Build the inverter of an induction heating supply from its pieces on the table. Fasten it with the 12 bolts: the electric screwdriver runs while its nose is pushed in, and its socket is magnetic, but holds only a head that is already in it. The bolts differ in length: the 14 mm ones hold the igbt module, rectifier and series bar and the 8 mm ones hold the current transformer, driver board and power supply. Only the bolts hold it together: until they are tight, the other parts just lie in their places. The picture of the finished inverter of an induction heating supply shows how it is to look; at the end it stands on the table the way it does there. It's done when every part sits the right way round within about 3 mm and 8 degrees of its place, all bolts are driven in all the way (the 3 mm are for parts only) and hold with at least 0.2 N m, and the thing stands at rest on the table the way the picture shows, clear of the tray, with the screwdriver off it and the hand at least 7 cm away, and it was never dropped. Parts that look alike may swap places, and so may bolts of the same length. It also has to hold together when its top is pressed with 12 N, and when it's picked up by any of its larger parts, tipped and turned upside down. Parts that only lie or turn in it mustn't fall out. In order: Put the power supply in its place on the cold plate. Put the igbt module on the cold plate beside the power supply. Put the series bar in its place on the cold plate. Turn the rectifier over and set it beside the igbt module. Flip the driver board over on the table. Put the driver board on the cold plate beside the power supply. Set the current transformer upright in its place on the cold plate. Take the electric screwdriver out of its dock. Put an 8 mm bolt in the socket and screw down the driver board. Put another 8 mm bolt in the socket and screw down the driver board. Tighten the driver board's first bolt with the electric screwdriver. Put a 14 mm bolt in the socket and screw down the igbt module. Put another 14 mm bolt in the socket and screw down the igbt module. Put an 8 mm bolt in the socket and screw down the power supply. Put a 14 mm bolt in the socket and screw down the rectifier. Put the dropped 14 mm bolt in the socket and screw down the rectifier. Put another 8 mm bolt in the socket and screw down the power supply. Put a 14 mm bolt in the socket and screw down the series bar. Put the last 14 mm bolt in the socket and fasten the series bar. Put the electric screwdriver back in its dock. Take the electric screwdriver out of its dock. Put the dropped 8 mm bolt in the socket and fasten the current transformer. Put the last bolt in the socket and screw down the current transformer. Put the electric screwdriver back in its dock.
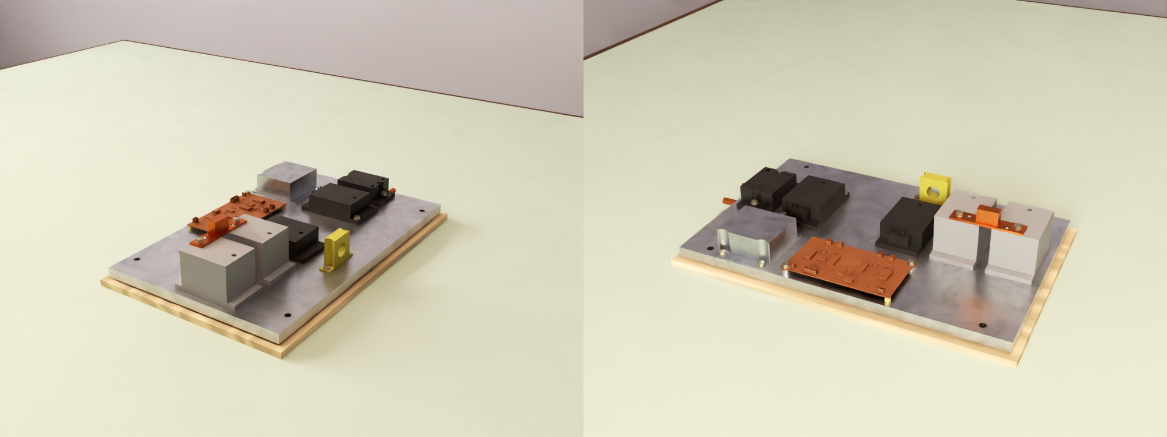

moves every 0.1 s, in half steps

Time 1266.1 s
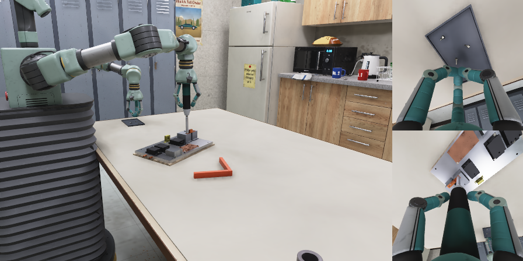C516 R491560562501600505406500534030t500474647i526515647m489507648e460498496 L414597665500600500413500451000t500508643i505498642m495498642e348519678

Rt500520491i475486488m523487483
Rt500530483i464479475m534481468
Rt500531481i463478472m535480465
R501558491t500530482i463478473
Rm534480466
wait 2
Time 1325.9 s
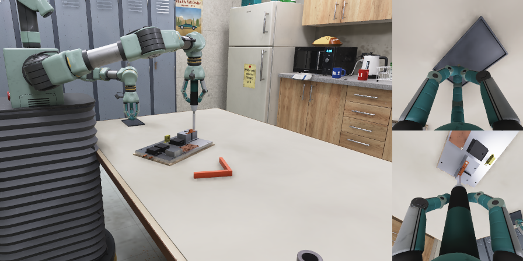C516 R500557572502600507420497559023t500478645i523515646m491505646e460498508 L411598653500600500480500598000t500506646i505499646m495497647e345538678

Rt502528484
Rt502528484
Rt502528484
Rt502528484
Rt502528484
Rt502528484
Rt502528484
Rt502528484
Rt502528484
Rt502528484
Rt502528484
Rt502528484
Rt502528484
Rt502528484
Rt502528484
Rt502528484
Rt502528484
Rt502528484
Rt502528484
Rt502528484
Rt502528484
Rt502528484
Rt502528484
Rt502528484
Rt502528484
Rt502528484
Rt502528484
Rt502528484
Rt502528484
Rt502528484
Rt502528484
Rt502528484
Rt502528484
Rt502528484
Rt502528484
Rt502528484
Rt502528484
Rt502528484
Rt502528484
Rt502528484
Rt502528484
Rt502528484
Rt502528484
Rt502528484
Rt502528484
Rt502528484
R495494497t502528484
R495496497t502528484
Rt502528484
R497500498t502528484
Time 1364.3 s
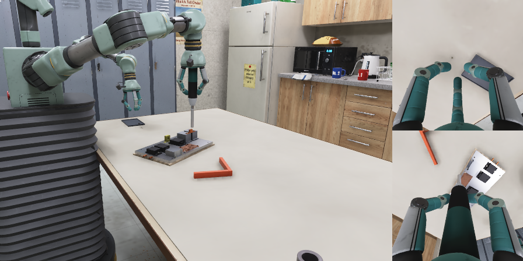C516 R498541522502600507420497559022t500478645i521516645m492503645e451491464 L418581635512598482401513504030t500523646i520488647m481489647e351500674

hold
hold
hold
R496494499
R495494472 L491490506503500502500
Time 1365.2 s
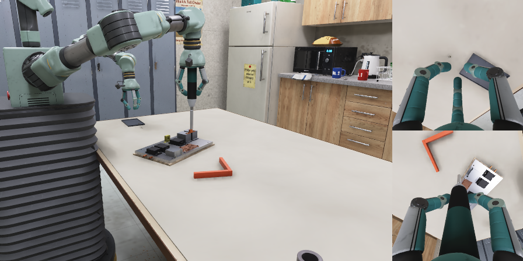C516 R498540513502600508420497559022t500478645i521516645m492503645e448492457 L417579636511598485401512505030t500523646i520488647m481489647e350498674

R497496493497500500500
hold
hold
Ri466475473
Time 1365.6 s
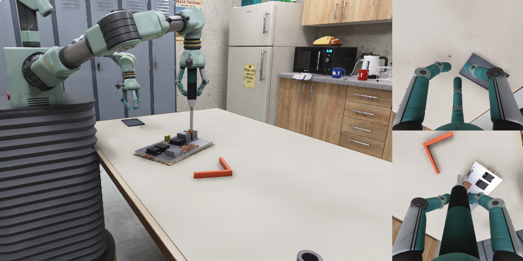C516 R498541512502600507420498559022t500478645i521516645m492503645e448492457 L417579636511598485401511505030t500523646i520488647m481489647e350498674

hold
hold
R498494496e499494504 Le506494495
R496492463 L493496503502500501500
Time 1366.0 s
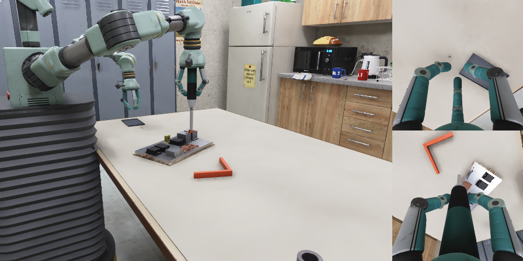C516 R498541512502600507420498559022t500479645i521516645m492503645e448492457 L417579636511598485401511505030t500523646i520488647m481489647e350498673

R497492427 L493494503e506484492
R495492423 L493494503
hold
hold
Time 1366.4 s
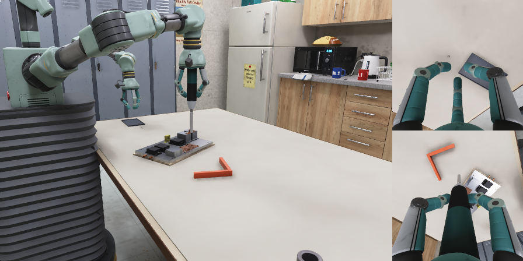C516 R498540502502600507420498559021t500479645i521516645m492503645e445493450 L417579636510598486401511505030t500523646i520488647m481489647e350495673

hold
hold
R497494500
hold
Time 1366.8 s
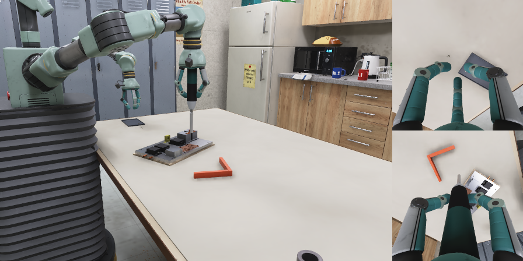C516 R498540501502600507420498559021t500479645i521516645m492503645e445493450 L417579637510598486401511505030t500523646i520488647m481489647e350495673

hold
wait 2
R496494502
hold
hold
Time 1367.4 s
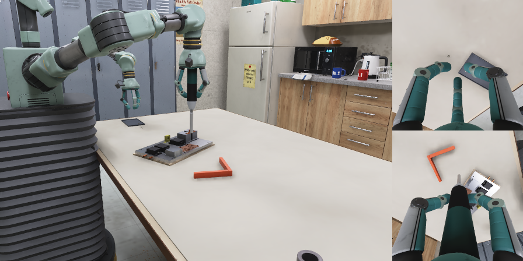C516 R498540501502600507420498559021t500479645i521516645m492503645e445493450 L417579636510598486401511505030t500523646i520488647m481489647e350495673

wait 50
Rm532484470
hold
hold
hold
hold
hold
hold
hold
hold
hold
hold
hold
hold
hold
hold
hold
hold
Rt501528483
Rt501528483
Rt501528483
Rt501528483
Rt501528483
Rt501528483
Rt501528483
Rt501528483
Rt501528483
Rt501528483
Rt501528483
Rt501528483
Rt501528483
Rt501528483
Rt501528483
Rt501528483
Rt501528483
Rt501528483
Rt501528483
Rt501528483
Rt501528483
R496494499t501528483 L496498502500496500500t500493500i493504500m505503500
R496494495t501528483 L493496503499490502500t500489500i490506500
R496494488t501528483 L489492505498478503500t500495500i495503500m505503500
R498494479501500498500t501528483i466474473 L484488509498464506500t500495500i495503499m505503500
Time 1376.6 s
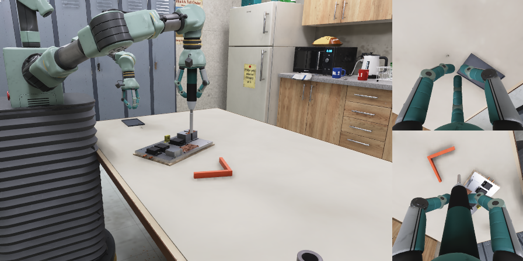C516 R498540500502600507420498559021t500479645i521516645m492503645e444493450 L416579637510599486400510500015t500514647i513492647m485491647e350495673

R496494471t501528483 L479482512497448508500t500498499i496502498m503502498
R496494461t501528483 L474476516498432510500t500491496i488507494m510506494
R496494451t501528483 L470472518496418512500t500485492i481511488m518510488
R495494441t501528483 L466472520497410515500t500484491i480512486m519511487
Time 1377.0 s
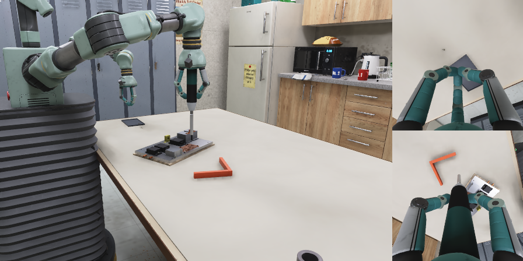C516 R498540493503600507420498559021t500478645i521516645m492503645e442494446 L412575639509599488408504462000t500507644i505497643m493497643e346494673

R495494431t501528483 L467470523497404515500t500488493i484509488m515508490e476480500
R495496423t501528483e483522466 L467470523497402515500t500490494i486508490m513507492
R494496418t501528483 L465468522498402513500t500491495i487507491m511506493e471488504
R494496418 L465470522498402513500t500492496i488507492m510505494e469502510
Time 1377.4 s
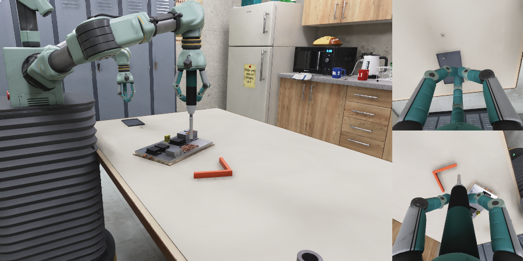C516 R498540483503600507420498559021t500478645i521516645m493503645e439497440 L408571642507599490435497424000t500507644i505497643m493497643e341491674

R493494417e480528469 L464470524499402512500t500493496i489506493m510505494
R493494417 L464470524499400512500t500493497i490506494m509504495
R494494415 L464470524500400510500t500494497i491505495m508504496
R494494415m531484471 L465470522500400510500t500504503i505497503m496497504
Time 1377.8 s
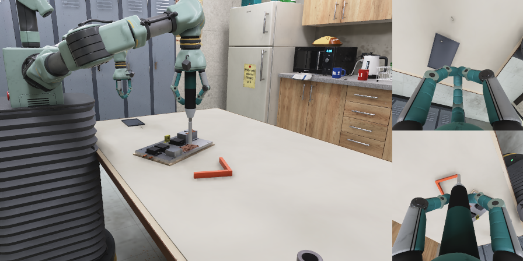C516 R497540468503600507420498559021t500478645i521516645m493503645e435502434 L402566647505600494491494401000t500508644i505497644m493497643e335491675

R495496413 L465470522500400510500
R494494415t501528483 L465470522500400510500
R494494418498500499500t501528483 L466470525501400508500
R494494422t501528483 L466472525503400507500t500501500
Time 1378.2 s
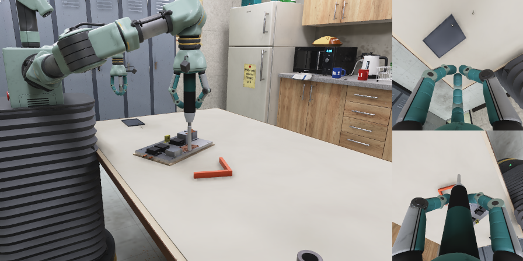C516 R497540454503600507420498559021t500478645i521516645m492503645e432504430 L397562650503600496544495410007t500511647i510494646m490494647e330489676

R493494427t501528483 L466472525503402507500e472486498
R494494435500500500500t501528483e494516491 L465472522503404507500
R495494445t501528483 L469472520504410505500
R495494455t501528483 L473476518504422505500e482502502
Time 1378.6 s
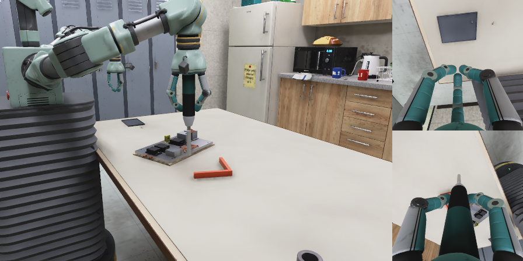C516 R497540444503600508420498559021t500478645i521516645m493503645e430507428 L392558653501600498580498440007t500512647i510494647m490494647e325487675

R494494464t501528483 L478482514503436502500
R495494472t501528483 L482486512502454501500e491518506
R495492482t501528483m531485471 L487488508502468501500
Rt501528483
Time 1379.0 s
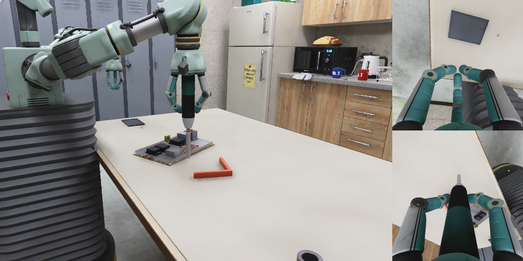C516 R496540439503600508420498559021t500478645i521516645m493503645e430508427 L389555655500600500595500467007t500512647i510494647m490494647e322489676

R496494495498500499500t501528483
Rt501528483
R497494500t501528483
Rt501528483
Rt501528483
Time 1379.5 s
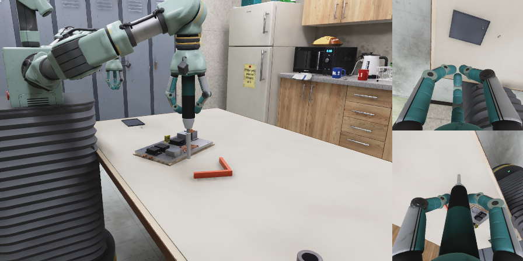C516 R497540439503600507420498559021t500478645i521516645m493503645e429508427 L389555655500600500595500469007t500512647i510494647m490494647e322489676

Rt501528483
Rt501528483
Rt501528483
Rt501528483
Rt501528483m531485472 B500495500
Rt501528483 B500487500
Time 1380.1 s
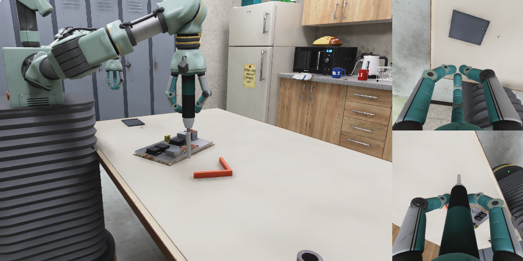C516 R497540438504600507420499559021t500478645i521516645m493503645e430508427 L390556655500600500595500469007t500512647i510494647m490494647e323489676

Rt501528483 B500477500
Rt501528483 B500468500
Rt501528483 B500460500
Rt501528483i467474472 B500453500
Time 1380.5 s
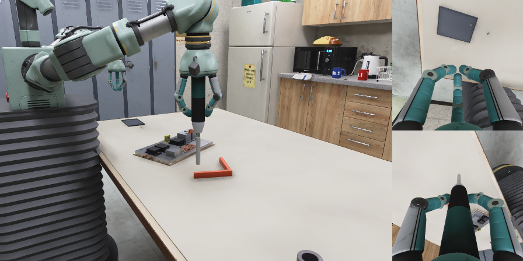C516 R504540425504600507420499559021t500478645i521516645m493503645e436508416 L397555642500600500595500469007t500512647i510494647m490494647e329489665

Rt501528483 B500447500
Rt501528483 B499442500
Rt501528483 B499438500
Rt501528483 B500435500
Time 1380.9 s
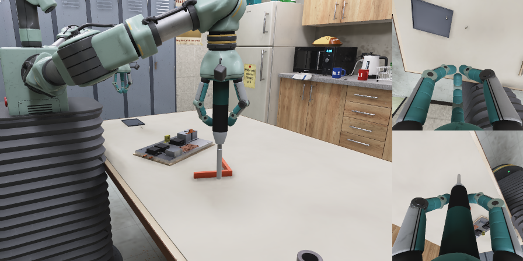C516 R516540404504600507420499559021t500478645i521516645m493503645e448508395 L409555620500600500595500469007t500512647i510494647m490494647e341489644

Rt501528483 B500433500
Rt501528483 B500433500
Rt501528483 B499434500
Rt501528483 B499436500
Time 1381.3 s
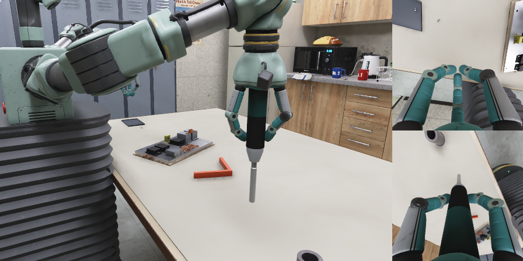C516 R531541379503600507420498559021t500478645i521516645m493503645e462508371 L423555595500600500595501469007t500512647i510494647m490494647e354489620

Rt501529483 B500440500
Rt501529483 B500445500
Rt501528483 B500451500
Rt501528483 B500458500
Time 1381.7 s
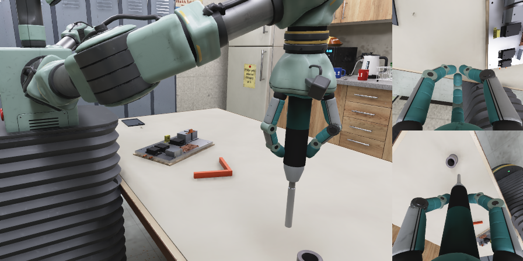C516 R542541359503600507420498559021t500478645i521516645m493503645e473508350 L434555576500600501595500469007t500512647i510494647m490494647e366489599

Rt501529483 B500465500
Rt501529483 B500474500
Rt501529483 B500483500
Rt501528483 L495500504 B500492500
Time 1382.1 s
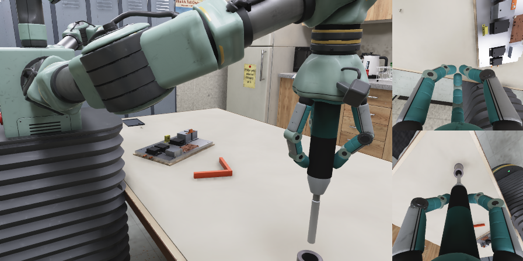C516 R547541350503600507420498559021t500479645i521516645m493503645e479508340 L439555567500600501595500469007t500512647i510494647m490494647e371489589

Rt501529483
Rt501529483
Rt501529483
Rt501529483
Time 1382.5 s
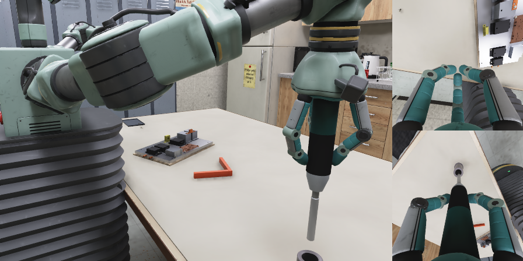C516 R546540351504600507420499559021t500479645i521516645m493503645e479508339 L439556568500600500595500469007t500512647i510494647m490494647e372489588

Rt501529483
Rt501529483
Rt501529483
Rt501529483i467473472m530485473
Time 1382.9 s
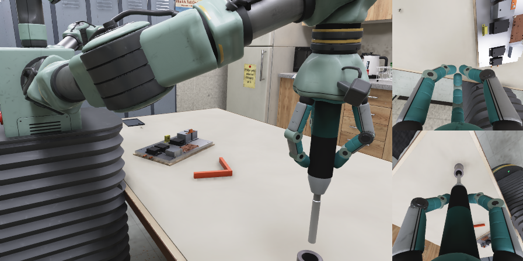C516 R546540351503600507420498559021t500479645i521516645m493503645e479508339 L439555567500600500595500469007t500512647i510494647m490494647e372489588

Rt501529483
Rt501529483
Rt501529483
Rt501529483
Rt501529483
Rt501529483
Rt501529483
Rt501529483
Rt501529483
Rt501529483
Rt501529483
Rt501529483
Rt501529483
Rt501529483
Rt501529483
Rt501529483
Rt501529483
Rt501529483
Rt501529483
Rt501529483
Rt501529483
Rt501529483
Rt501529483
Rt501529483
Rt501529483
Rt501529483
Rt501529483
hold
Rm530486474
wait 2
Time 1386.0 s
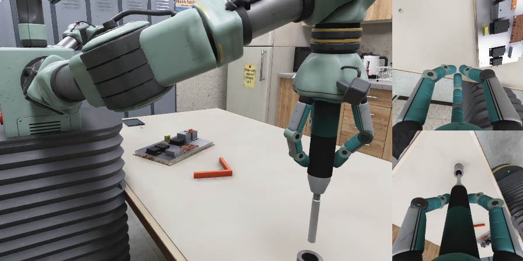C516 R546540351503600507420499559021t500479645i521516645m493503645e479508339 L439555567500600500595500469007t500512647i510494647m490494647e372489588

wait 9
Rt501529482
Rt501529482
Rt501529482
Rt501529482
Rt501529482
Rt501529482
Rt501529482
Rt501529482
Rt501529482m529485474
Rt501529482
Rt501529482
Rt501529482m529486474
Rt501529482
Rt501529482
Rt501529482
Rt501529482i467473471
Rt501529482
Rt501529482
Rt501529482
Rt501529482
Rt501529482
Rt501529482
Rt501529482
Rt501529482
Rt501529482
Rt501529482m529486475
Rt501529482
Rt501529482
Rt501529482
Rt501529482
Rt501529482
Rt501529482
Rt501529482
Rt501529482
Rt501529482
Rt501529482
Rt501529482
Rt501529482
Rt501529482
Rt501529482
Rt501529482
Rt501529482
Rt501529482
Rt501529482
Rt501529482
Rt501529482i467472471
Rt501529482
Rt501529482
Rt501529482
Rt501529482
Rt501529482
Rt501529482
Rt501529482
R496500499t501529482
R497506498t501529482
R497518498502500501500t501529482
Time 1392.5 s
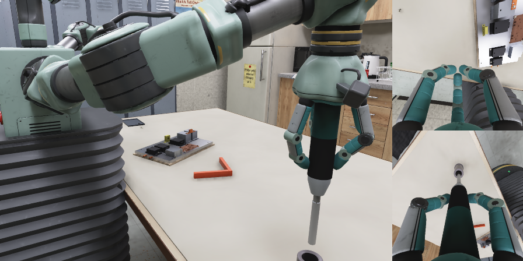C516 R546541351503600507420499559021t500478645i521515645m493503645e479508339 L439555567500600500595500469007t500512647i510494647m490494647e372489588

R500528497t501529482
R498534499t501529482
R498536499t501529482
R497544500t501529482
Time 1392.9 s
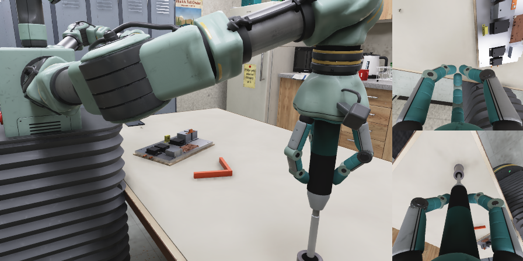C516 R547548350503600508420497559021t500478645i521515645m493503645e479511338 L439555567500600500595500469007t500512647i510494647m490494647e372489588

R497554500t501529482
R496566499t501529482m528486476
R496578499t501529482
R496580499t501529482
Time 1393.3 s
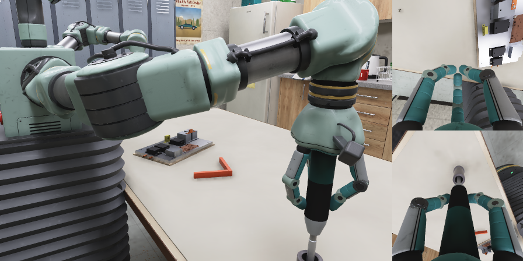C516 R547557350503600508419497559021t500478645i521515645m493503645e478516337 L439555567500600500595500469007t500512647i510494647m490494647e372489588

R496576502t501529482
R496560502t501529482
R496542502t501529482
R497526500t501529482
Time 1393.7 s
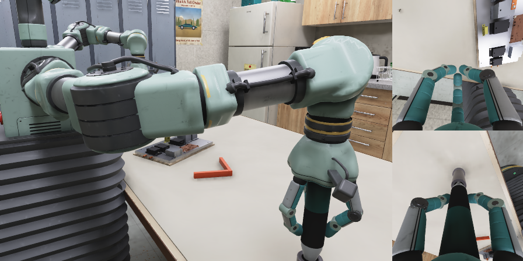C516 R547570350503600508419497559021t500479645i521515645m493503645e476520335 L439555567500600500595500469007t500512647i510494647m490494647e372489588

R497516500t501529482
Rt501529482
Rt501529482
Rt501529482
R496496499t501529482
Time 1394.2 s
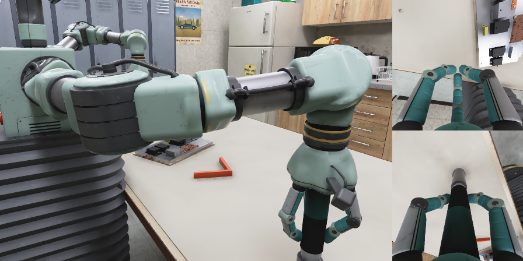C516 R547572351503600508420497559021t500479645i521515645m493503645e476520335 L439555568500600500595500469007t500512647i510494647m490494647e372489588

Rt501529482
Rt501529482
Rt501529482
Rt501529482
Rt501529482
R497498500500500500500t501523487i473477480m522489483
Rt500508496i490491495m508496495
Rt500499500i501500500m499500500
Rt500498500i502501500m498501500
Rt500498500i502501500m498502500
Rt500497500i503501500m497502500
Rt500489500i510503500m484510500
